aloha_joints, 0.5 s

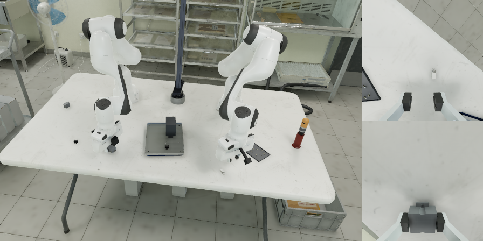R joints 0 28 7 133 -10 20 -54, 569 -291 33, 0 0 -100, -93 36 0, 38. L joints -38 30 38 122 -30 37 -124, 625 357 106, -1 0 -100, 58 -82 -1, 34. Camera 1648 196 1075, -80 -8 -60, -13 99 4
[-0.664, 0.518, 0.659, 2.137, -0.524, 0.654, -2.163, 0.42, -0.008, 0.492, 0.119, 2.313, -0.170, 0.341, -0.947, 0.47]

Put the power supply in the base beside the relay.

[-0.664, 0.517, 0.659, 2.137, -0.524, 0.654, -2.163, 0.42, 0.007, 0.425, 0.273, 2.301, -0.270, 0.445, -1.242, 0.35]
